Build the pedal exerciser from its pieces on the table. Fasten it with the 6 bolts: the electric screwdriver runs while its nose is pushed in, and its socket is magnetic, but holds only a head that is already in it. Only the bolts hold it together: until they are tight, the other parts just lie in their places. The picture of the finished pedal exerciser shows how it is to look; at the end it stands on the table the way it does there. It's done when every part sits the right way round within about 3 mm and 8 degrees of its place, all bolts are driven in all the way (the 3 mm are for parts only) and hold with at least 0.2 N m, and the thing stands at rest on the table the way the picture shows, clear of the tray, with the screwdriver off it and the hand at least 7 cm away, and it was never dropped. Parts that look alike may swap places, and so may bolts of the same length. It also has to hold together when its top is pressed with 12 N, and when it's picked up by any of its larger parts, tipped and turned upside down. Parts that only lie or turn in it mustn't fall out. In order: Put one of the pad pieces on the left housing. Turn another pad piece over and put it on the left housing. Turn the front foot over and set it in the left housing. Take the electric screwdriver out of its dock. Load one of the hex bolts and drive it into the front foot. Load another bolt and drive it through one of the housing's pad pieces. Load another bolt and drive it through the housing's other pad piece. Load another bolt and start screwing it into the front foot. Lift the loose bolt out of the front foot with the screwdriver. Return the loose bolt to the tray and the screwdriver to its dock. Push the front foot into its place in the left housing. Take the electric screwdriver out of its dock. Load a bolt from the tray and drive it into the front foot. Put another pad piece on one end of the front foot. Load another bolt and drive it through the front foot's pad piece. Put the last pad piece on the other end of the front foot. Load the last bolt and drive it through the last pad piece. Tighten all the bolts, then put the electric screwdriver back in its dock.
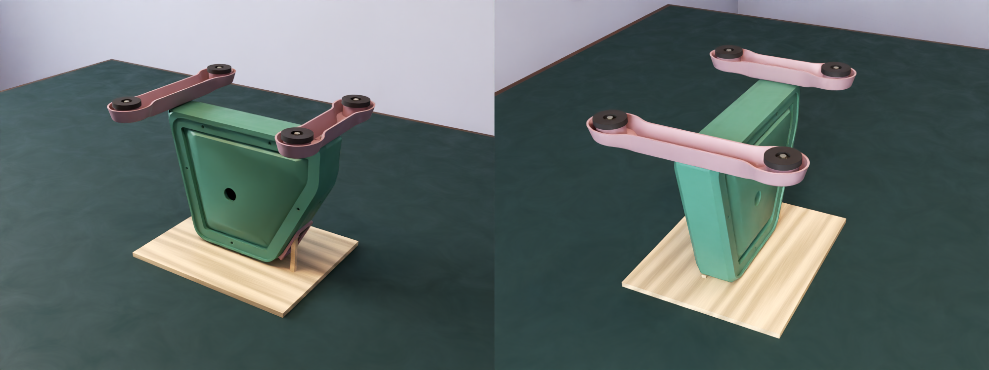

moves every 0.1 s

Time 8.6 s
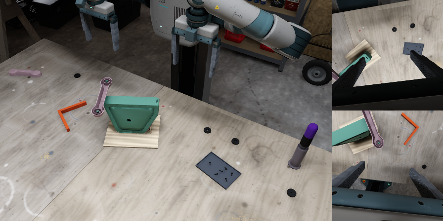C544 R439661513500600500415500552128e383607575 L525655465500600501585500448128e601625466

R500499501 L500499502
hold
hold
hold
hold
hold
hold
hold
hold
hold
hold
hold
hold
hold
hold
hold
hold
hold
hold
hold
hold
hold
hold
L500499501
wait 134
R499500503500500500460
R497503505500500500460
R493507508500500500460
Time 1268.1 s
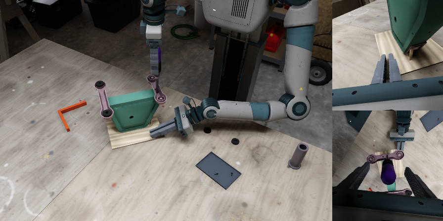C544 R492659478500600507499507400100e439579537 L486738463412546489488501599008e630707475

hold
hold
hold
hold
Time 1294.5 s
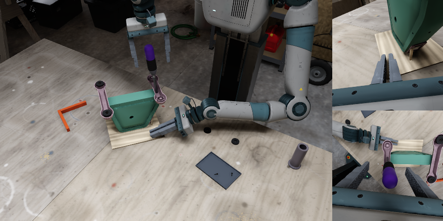C544 R490660481509600500402509484104e428604544 L486738462412546489488501599008e630707475

hold
hold
hold
hold
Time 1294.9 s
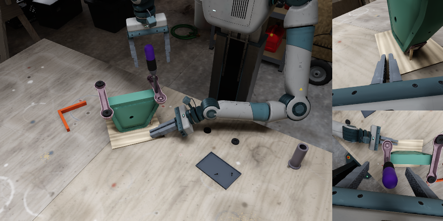C544 R490660481509600500402509484104e428604544 L486738462412546489488501599008e630707475

hold
hold
hold
hold
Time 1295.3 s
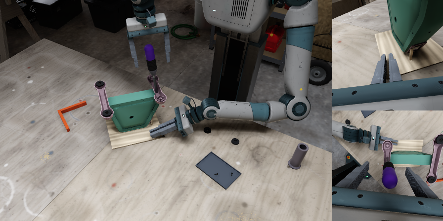C544 R490660481509600500402509484104e428604544 L486738462412546489488501599008e630707475

hold
hold
hold
hold
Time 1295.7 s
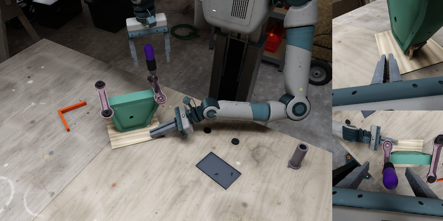C544 R490660481509600500402509484104e428604544 L486738462412546489488501599008e630707475

hold
hold
hold
hold
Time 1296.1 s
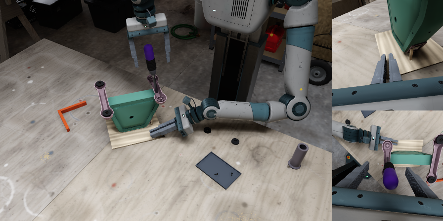C544 R490660481509600500402509484104e428604544 L486738462412546489488501599008e630707475

hold
hold
hold
hold
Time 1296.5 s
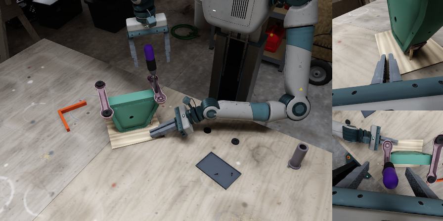C544 R490660481509600500402509484104e428604544 L486738462412546489488501599008e630707475

hold
hold
hold
hold
